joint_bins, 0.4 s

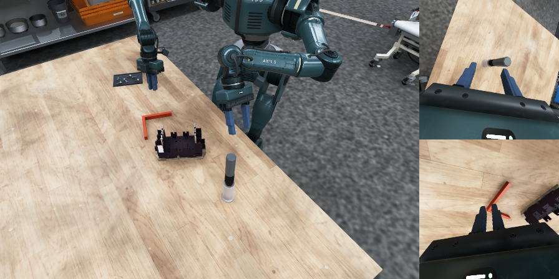R joints 95 56 -111 111 -99 58 -129, 462 -220 882, 21 16 -96, -12 98 14, 13. L joints 87 39 -77 87 54 -106 121, 580 291 1037, 31 43 -85, 95 -21 24, 56. Torso joints 389. Base. Camera 1113 580 1654, -53 -40 -75, -60 80 0

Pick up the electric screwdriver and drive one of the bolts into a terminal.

123 170 122 124 132 134 112 30 125 93 96 78 103 145 89 129 135 128 128 128
